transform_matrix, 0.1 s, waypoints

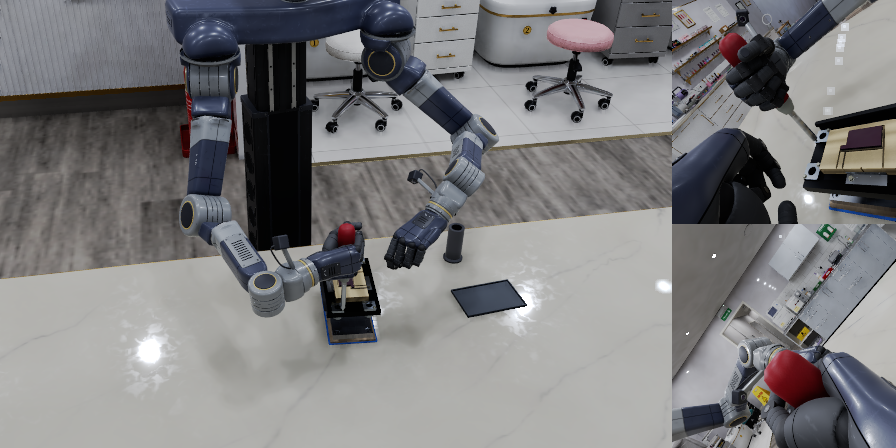R 453 -25 252, -77 63 8, 63 77 8, 0, tips 35 62 103, 20 36 71, 5 36 68, -9 32 63, -22 31 60. L 494 67 152, 11 -26 -96, -36 89 -29, 5, tips 18 -33 107, 18 -62 108, 6 -43 74, -10 -40 66, -21 -39 59. Base. Camera 1620 -558 1149, -76 32 -57, 38 93 2
right matrix: 0.010 0.633 -0.774 0.453 -0.117 0.770 0.628 -0.025 0.993 0.084 0.081 0.252; gripper: 0.000; thumb: 0.035 0.062 0.103; index: 0.020 0.036 0.071; middle: 0.005 0.036 0.068; ring: -0.009 0.032 0.063; little: -0.022 0.031 0.060
left matrix: -0.927 -0.359 0.109 0.494 -0.375 0.888 -0.264 0.067 -0.002 -0.286 -0.958 0.152; gripper: 0.005; thumb: 0.018 -0.033 0.107; index: 0.018 -0.062 0.108; middle: 0.006 -0.043 0.074; ring: -0.010 -0.040 0.066; little: -0.021 -0.039 0.059
base: 0.000 0.000 0.000

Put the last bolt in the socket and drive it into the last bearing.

right matrix: 0.030 0.633 -0.773 0.453 -0.119 0.770 0.626 -0.025 0.992 0.073 0.099 0.245; thumb: 0.034 0.065 0.102; index: 0.022 0.046 0.055; middle: 0.005 0.045 0.056; ring: -0.010 0.044 0.055; little: -0.022 0.042 0.048
left matrix: -0.925 -0.366 0.104 0.495 -0.381 0.885 -0.268 0.067 0.006 -0.288 -0.958 0.151; gripper: 0.004
base: 0.000 -0.001 0.000
